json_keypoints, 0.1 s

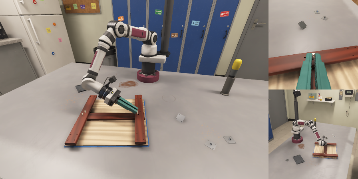R 449 27 56, 0 89 -46, 100 0 -1, 6. Camera 867 158 434, -81 -26 -52, -29 96 -2
{"arm": {"points": [449.9, -78.8, 112.1, 436.4, 27.4, 56.4, 462.5, 27.4, 56.2]}}

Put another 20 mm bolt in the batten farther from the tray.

{"arm": {"points": [449.2, -75.9, 110.1, 438.7, 30.3, 54.4, 458.9, 30.4, 54.2]}}
